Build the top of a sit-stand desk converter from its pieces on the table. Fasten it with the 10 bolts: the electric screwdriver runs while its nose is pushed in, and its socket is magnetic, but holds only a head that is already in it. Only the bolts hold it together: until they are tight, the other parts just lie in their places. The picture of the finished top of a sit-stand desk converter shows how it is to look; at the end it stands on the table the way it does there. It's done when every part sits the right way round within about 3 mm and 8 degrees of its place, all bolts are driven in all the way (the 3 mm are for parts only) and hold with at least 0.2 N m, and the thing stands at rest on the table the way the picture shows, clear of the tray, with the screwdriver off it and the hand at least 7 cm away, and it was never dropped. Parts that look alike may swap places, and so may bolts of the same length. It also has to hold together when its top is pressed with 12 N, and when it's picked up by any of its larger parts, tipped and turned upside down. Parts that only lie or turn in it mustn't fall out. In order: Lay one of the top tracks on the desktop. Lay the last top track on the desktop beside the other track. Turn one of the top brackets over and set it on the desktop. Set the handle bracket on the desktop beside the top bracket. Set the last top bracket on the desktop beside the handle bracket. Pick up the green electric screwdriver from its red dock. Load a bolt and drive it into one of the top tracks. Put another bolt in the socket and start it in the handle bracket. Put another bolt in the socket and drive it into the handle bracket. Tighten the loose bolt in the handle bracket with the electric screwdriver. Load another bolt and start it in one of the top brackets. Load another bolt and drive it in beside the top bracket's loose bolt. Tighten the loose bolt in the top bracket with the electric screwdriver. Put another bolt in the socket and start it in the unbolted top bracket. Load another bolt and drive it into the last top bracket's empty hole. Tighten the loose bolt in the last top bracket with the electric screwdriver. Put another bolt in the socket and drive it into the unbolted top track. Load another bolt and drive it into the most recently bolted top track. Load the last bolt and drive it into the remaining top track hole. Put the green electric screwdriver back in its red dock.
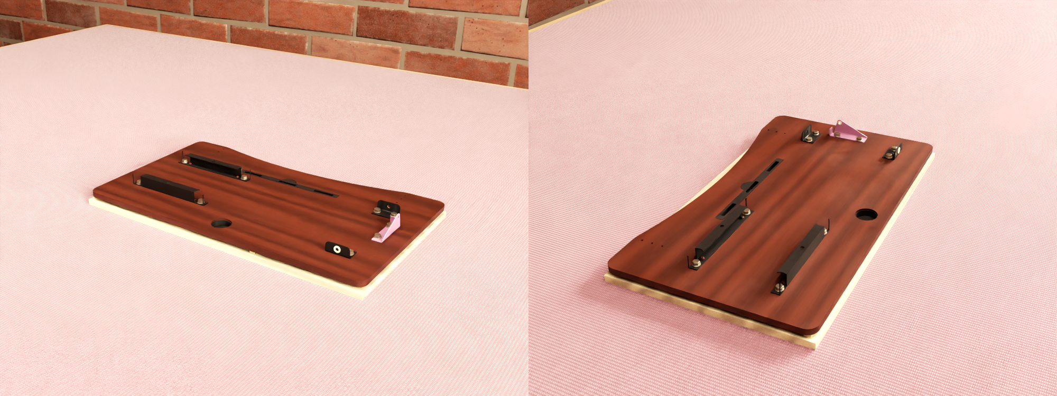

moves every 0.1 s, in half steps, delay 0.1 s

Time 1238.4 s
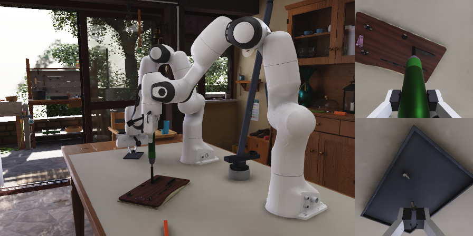C508 R427617710499600500411499454006e477469694 L470570577497600500506500600033e564464526

R494518502500504500500
R497512499
R498504501
hold
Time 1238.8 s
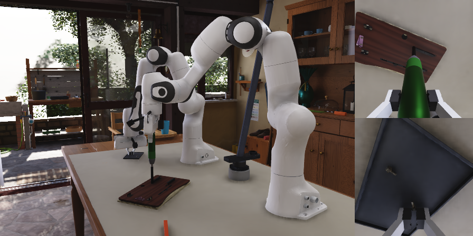C508 R425620711500600500409500457006e474471695 L470570577497600500506500600033e564464526

hold
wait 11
R500500500500500500509
hold
hold
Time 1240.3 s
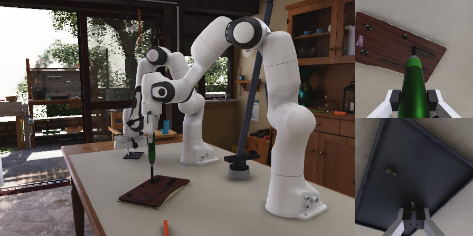C508 R425620711499600500410499457006e474471695 L470570577497600500506500600033e564464526

hold
hold
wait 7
R500500500500500500497
R502492499500498500500
